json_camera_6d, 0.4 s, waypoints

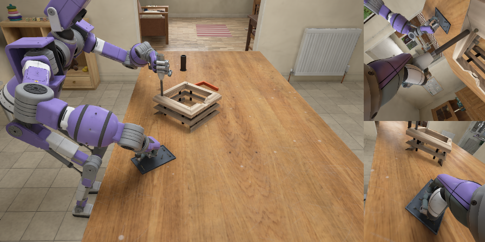R -145 142 914, -24 73 64, 62 -39 68, 0, tips 18 39 106, 20 52 108, 6 44 68, -10 41 60. L -32 -225 1036, 95 23 -21, 31 -57 76, 0, tips 35 -65 102, 20 -37 69, 6 -36 69, -9 -32 64. Base. Camera 638, 1 -83 -56
{"right": {"position": [-0.145, 0.142, 0.914], "rotation": [-0.745, -0.558, 0.366, 0.624, -0.387, 0.679], "gripper": 0.000, "thumb": [0.018, 0.039, 0.106], "index": [0.020, 0.052, 0.108], "middle": [0.006, 0.044, 0.068], "ring": [-0.010, 0.041, 0.060]}, "left": {"position": [-0.032, -0.225, 1.036], "rotation": [-0.056, 0.790, 0.611, 0.306, -0.569, 0.764], "gripper": 0.000, "thumb": [0.035, -0.065, 0.102], "index": [0.020, -0.037, 0.069], "middle": [0.006, -0.036, 0.069], "ring": [-0.009, -0.032, 0.064]}, "base": [0.000, 0.000, 0.000]}

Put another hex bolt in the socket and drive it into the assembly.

{"right": {"position": [-0.145, 0.142, 0.914], "rotation": [-0.744, -0.559, 0.365, 0.624, -0.387, 0.679], "gripper": 0.000, "thumb": [0.018, 0.040, 0.105], "index": [0.019, 0.049, 0.106], "middle": [0.006, 0.044, 0.069], "ring": [-0.010, 0.041, 0.061]}, "left": {"position": [-0.032, -0.222, 1.038], "rotation": [-0.051, 0.792, 0.608, 0.304, -0.567, 0.765], "gripper": 0.000, "thumb": [0.034, -0.069, 0.099], "index": [0.022, -0.044, 0.057], "middle": [0.006, -0.046, 0.058], "ring": [-0.010, -0.043, 0.051]}, "base": [0.000, 0.000, 0.000]}
